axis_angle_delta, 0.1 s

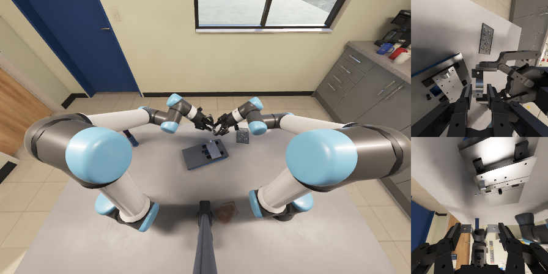R 470 -77 954, -1 71 -71, -100 0 1, 66. L 471 -42 973, -3 -70 -71, 1 -72 70, 28. Camera -86 -1 1616, 60 -1 -80, -1 -100 0

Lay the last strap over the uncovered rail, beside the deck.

right position: 0.0 0.0 0.0; gripper: 5.6
left position: 0.0 -0.4 -0.4; rotation: -0.77 -0.55 0.33 0.3
